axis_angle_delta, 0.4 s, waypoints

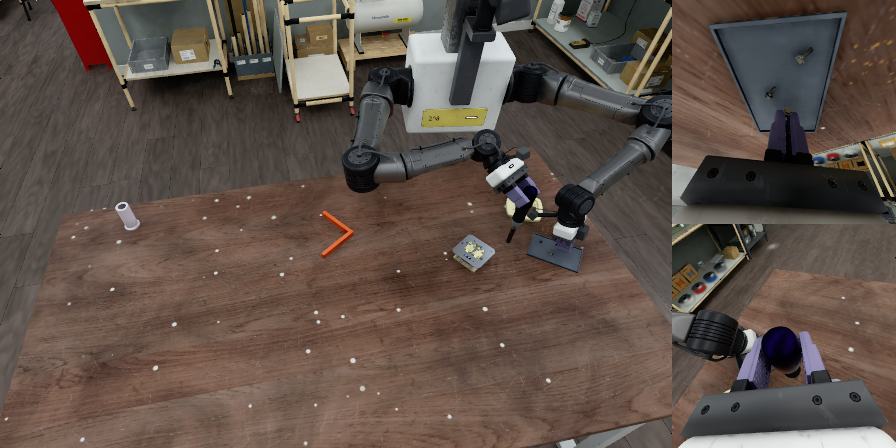R 502 101 1018, 69 58 -43, 64 -77 0, 37. L 499 283 800, 15 16 -98, -72 70 0, 3. Base. Camera 1288 -386 1824, -66 -1 -75, 1 100 -2

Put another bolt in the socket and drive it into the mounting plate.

right position: 0.0 0.0 0.1; rotation: 0.73 -0.68 -0.06 0.2; gripper: 2.7
left position: 1.6 -4.8 2.9; rotation: -0.68 0.73 -0.07 23.6; gripper: 0.0
base: 0.0 0.0 0.0
